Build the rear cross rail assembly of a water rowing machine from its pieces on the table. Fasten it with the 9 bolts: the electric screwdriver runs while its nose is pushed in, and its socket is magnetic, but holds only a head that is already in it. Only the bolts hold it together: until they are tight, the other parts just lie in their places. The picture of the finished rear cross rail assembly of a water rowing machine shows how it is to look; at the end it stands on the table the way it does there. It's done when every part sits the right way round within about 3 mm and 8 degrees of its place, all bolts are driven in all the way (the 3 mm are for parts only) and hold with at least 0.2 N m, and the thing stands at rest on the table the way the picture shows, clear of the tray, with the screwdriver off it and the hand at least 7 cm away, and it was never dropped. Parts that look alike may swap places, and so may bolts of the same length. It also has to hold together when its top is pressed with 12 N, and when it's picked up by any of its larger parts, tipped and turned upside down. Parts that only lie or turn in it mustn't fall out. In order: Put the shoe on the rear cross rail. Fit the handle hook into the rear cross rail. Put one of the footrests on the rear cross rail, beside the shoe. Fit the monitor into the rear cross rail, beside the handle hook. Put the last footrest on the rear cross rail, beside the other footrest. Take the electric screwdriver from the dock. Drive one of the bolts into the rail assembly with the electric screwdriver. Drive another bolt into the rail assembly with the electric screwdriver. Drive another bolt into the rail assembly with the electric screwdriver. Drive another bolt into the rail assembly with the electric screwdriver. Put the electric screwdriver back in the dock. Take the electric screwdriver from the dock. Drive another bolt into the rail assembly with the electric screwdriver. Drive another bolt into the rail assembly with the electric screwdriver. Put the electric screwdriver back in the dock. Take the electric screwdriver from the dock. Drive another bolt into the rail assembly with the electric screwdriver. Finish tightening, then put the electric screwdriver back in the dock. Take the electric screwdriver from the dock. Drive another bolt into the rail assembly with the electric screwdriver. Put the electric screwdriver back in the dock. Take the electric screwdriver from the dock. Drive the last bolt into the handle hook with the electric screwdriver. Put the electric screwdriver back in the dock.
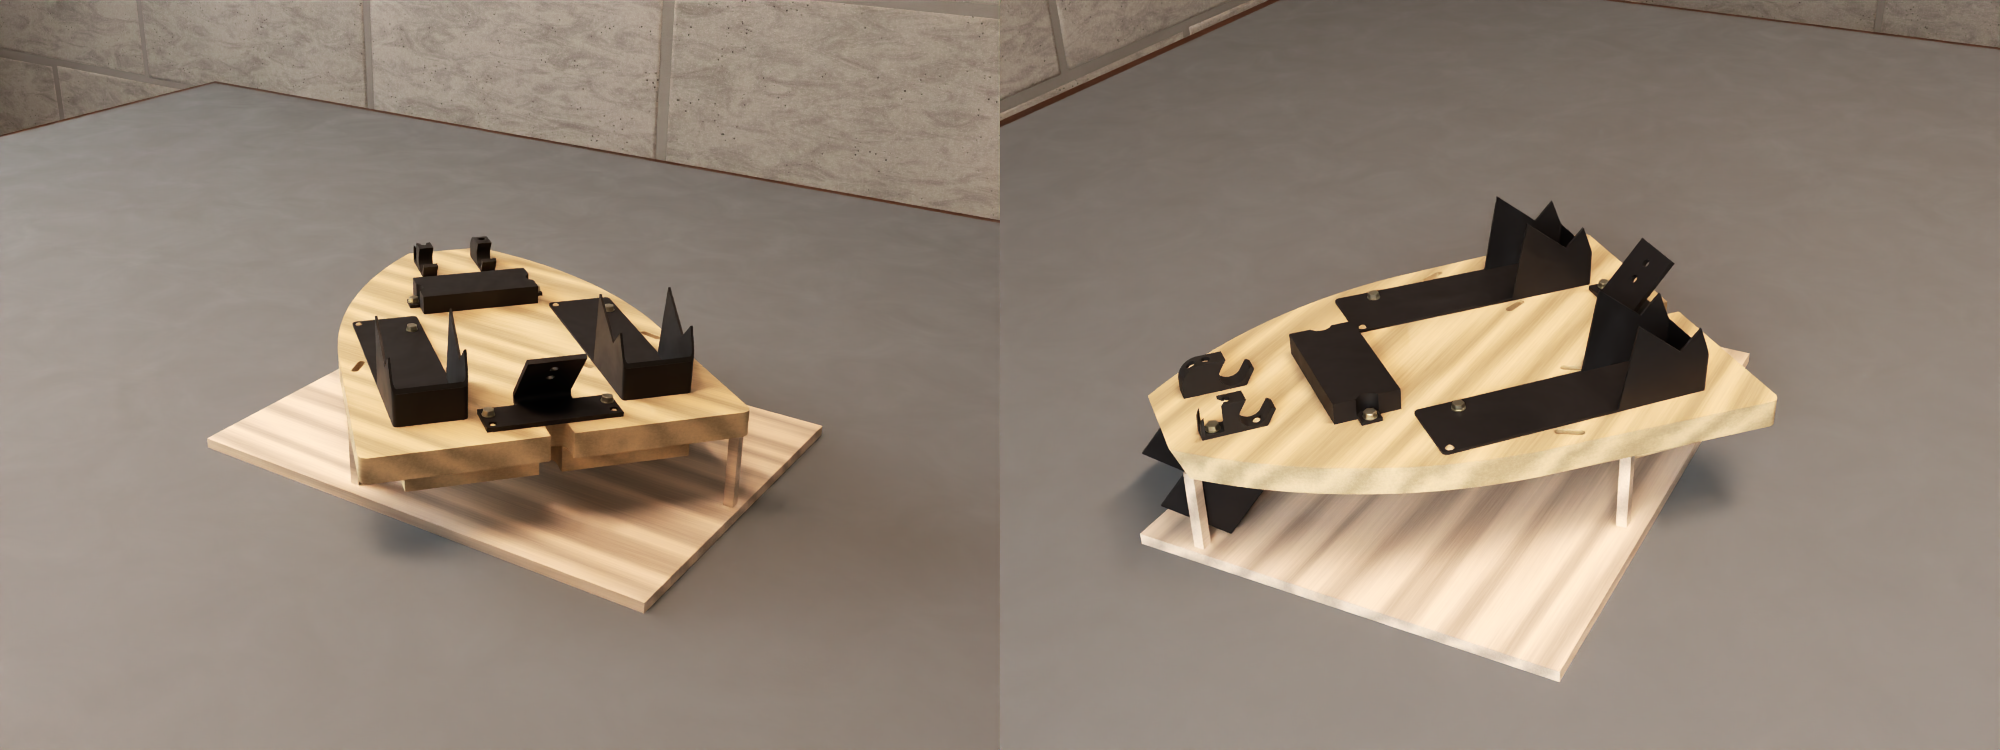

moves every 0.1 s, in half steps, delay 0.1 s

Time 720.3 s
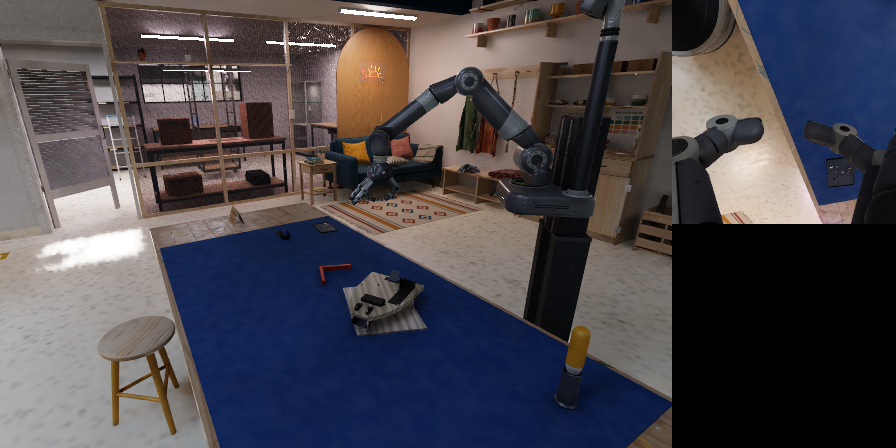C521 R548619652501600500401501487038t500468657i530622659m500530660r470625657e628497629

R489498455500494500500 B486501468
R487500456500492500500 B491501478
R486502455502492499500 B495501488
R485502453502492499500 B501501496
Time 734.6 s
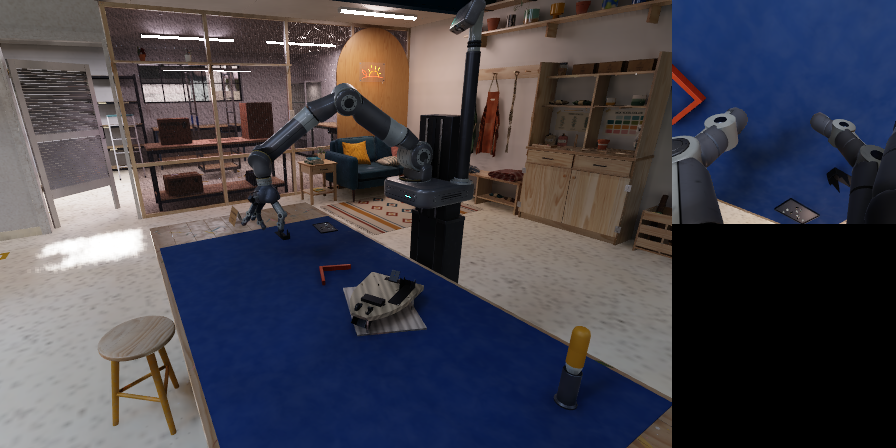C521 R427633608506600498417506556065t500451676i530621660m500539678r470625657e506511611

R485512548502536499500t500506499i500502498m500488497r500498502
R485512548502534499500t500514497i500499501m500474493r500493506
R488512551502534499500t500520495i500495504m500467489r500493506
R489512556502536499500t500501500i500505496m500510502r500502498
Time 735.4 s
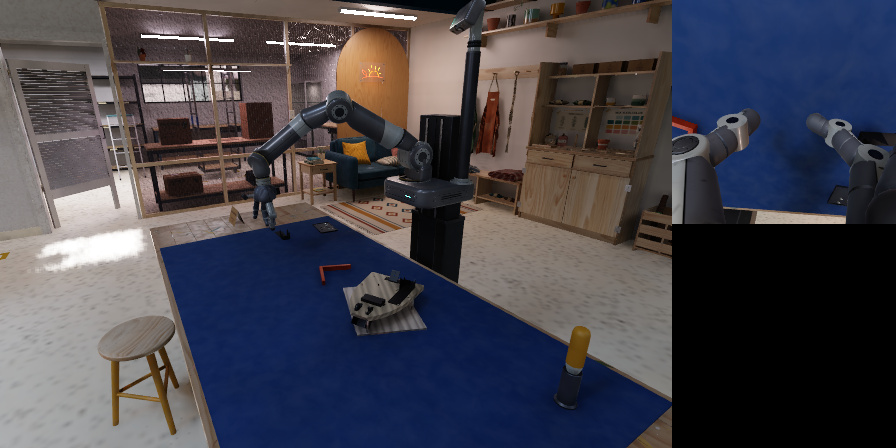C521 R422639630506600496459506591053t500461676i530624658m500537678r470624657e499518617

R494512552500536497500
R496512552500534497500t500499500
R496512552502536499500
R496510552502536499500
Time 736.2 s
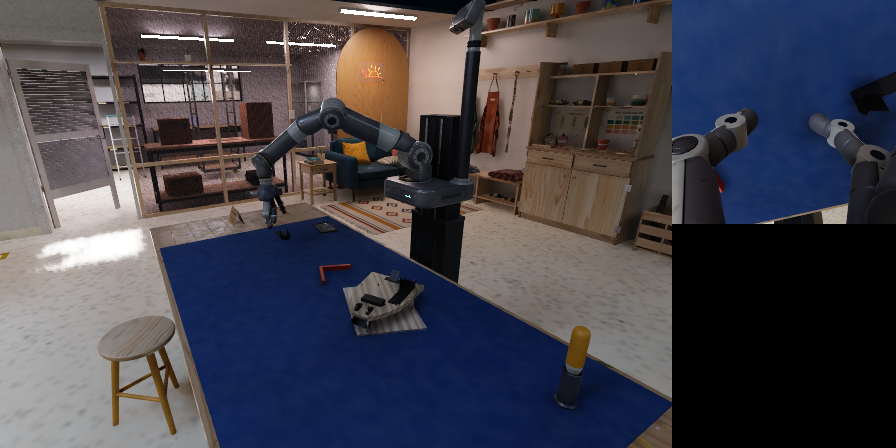C521 R420644652507600494511505599055t500460676i530624657m500538678r470625657e494524624

R499512552500534497500
R502512553502534499500
R505512553502536499500
R506510555502536499500
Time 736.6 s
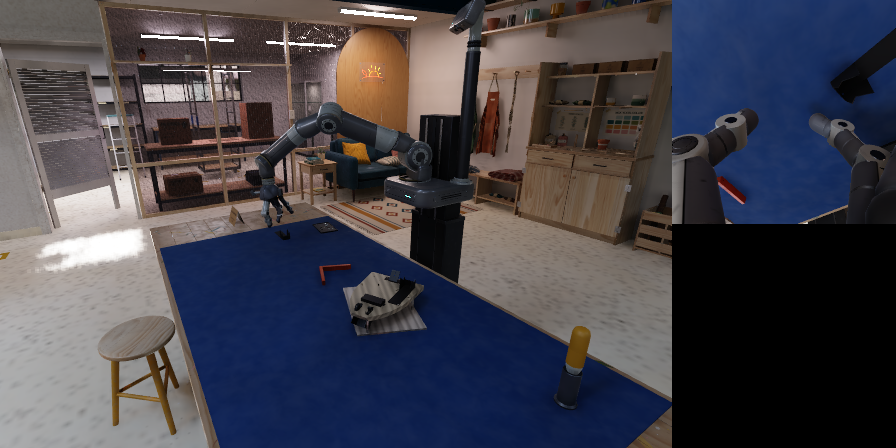C521 R420647663507599492538504593055t500460676i530624657m500538678r470625657e491528628

R506512555500536497500
R509514555500534497500
R506514552500534497500
R508514550503536497500
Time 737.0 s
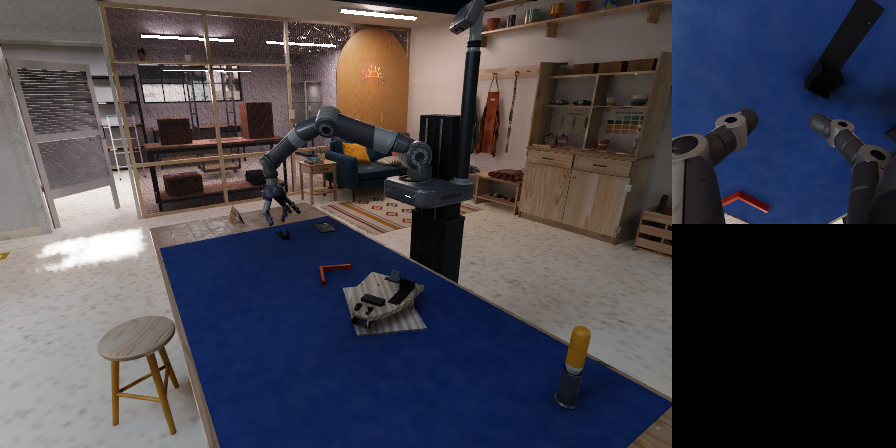C521 R422649675507599491562503579055t500460676i530624657m500538678r470625657e489532634

R511514551502536499500
R515512550500534497500
R514514545500530497500
R509516536500524497500
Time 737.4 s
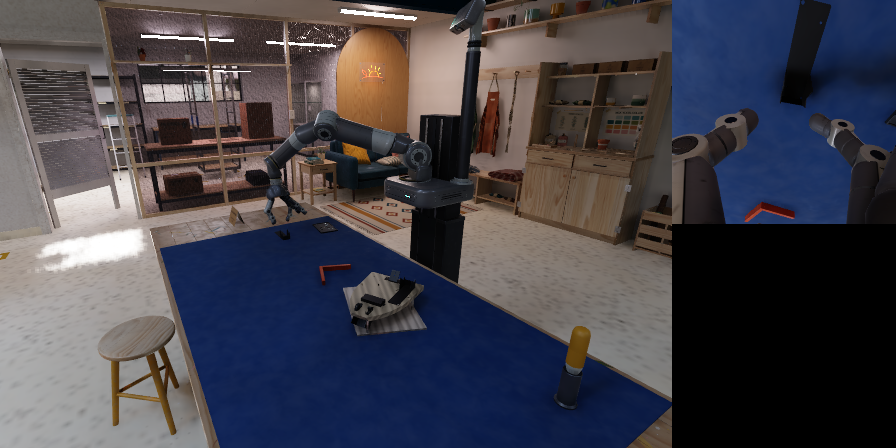C521 R425653688507599489582501557055t500460676i530624657m500538678r470625657e487537640

R506518523502516499500
R503516513502510499500
R502512506
R501508502
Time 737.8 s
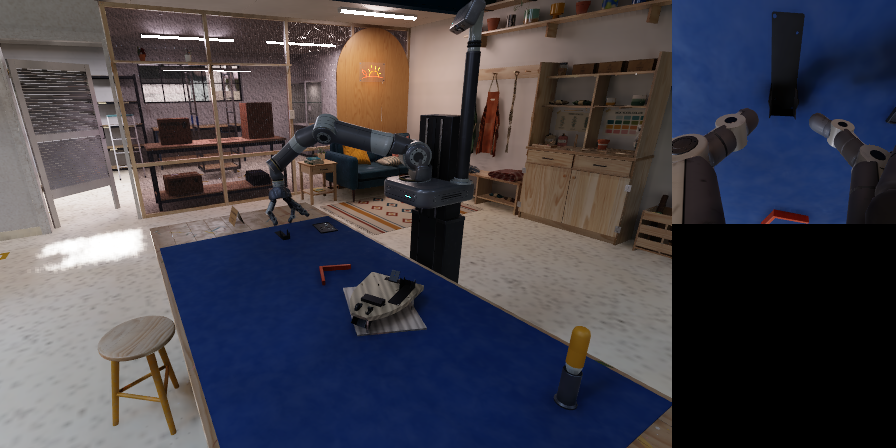C521 R425656691507599489587499549055t500460676i530624657m500538678r470625657e486540642

R500506500
hold
hold
hold
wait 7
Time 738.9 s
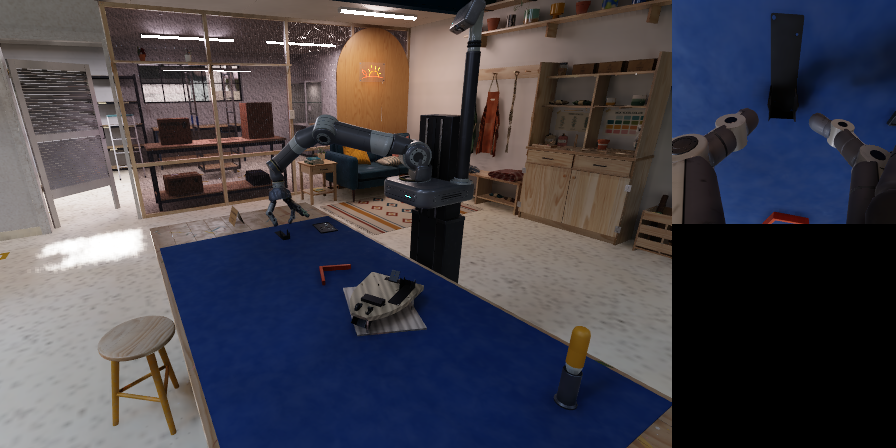C521 R425657691507599489587499549055t500460676i530624657m500538678r470625657e486541642

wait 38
R502500499
R502508499
R502518496
R503530495
R503538495500500503500
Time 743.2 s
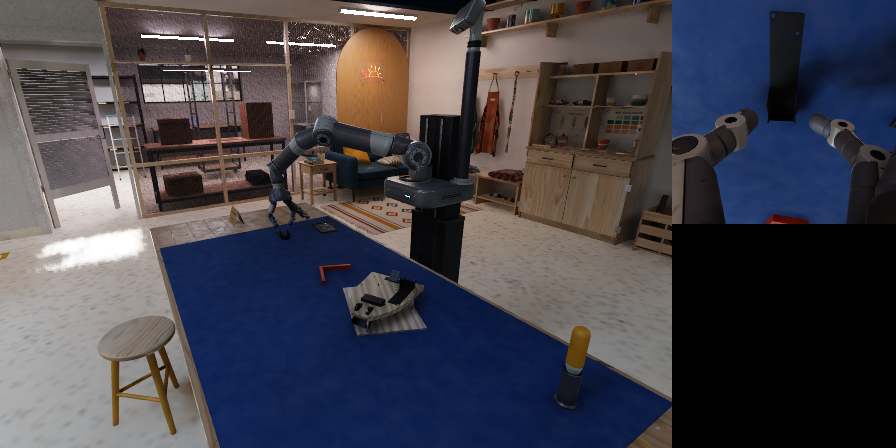C521 R426660691507599489587499550055t500460676i530624657m500538678r470625657e486542642

R503540495
R503538495
R500528497
R500518497
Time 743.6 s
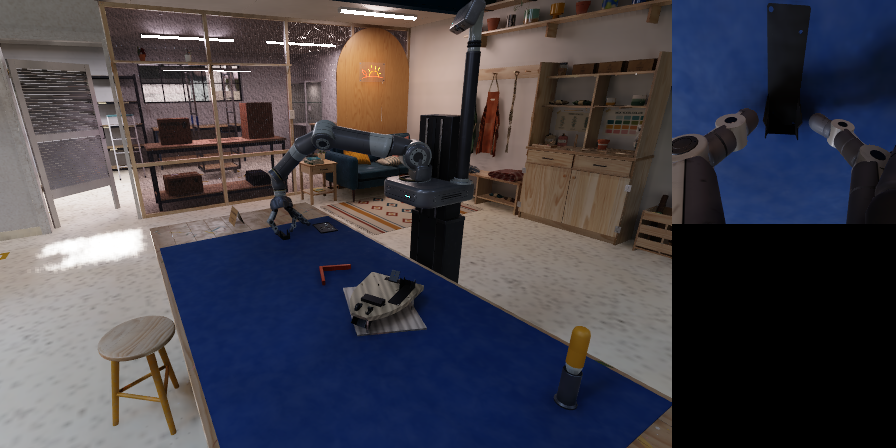C521 R426669689506599489587500550055t500460676i530624657m500538678r470625657e484547643

R502510499
R502504499
hold
R500500500
hold
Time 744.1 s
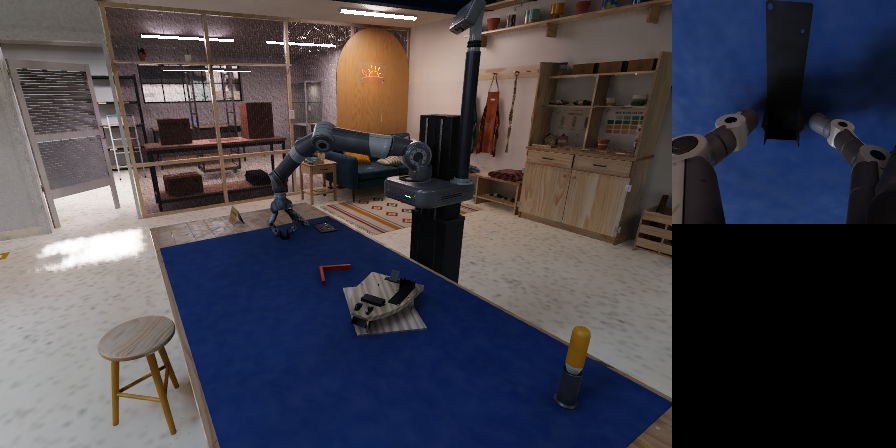C521 R426671689506599489587500550055t500460676i530624657m500538678r470625657e484548643

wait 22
Rt500503500m500497500
Rt500505500m500496500
Rm500496500
Rt500505500m500496500
Rt500503499i500499501m500496499r500499501
Rt500506499i500495504m500491499r500493506
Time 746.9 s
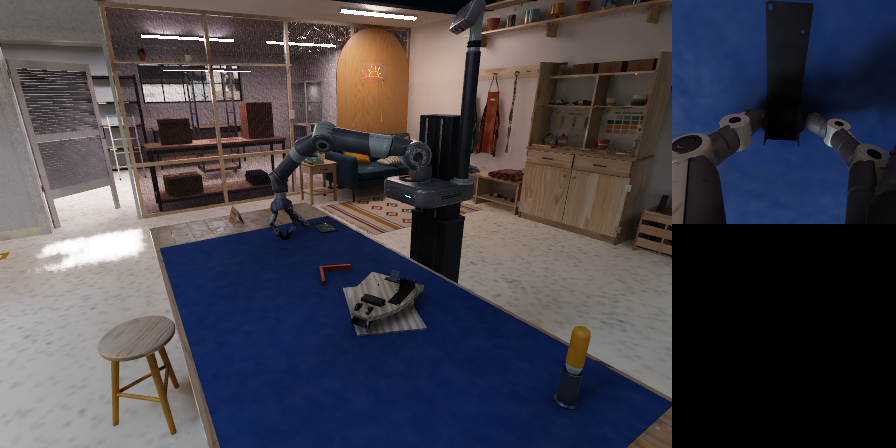C521 R426671689506599489587500550045t500465676i530624657m500533678r470625657e484548643

Rt500506499i500493506m500491499
Rt500507499i500493506m500491498r500492506
Rt500506499i500492506m500492498r500492506
Rt500508499i500492506m500490498r500492506
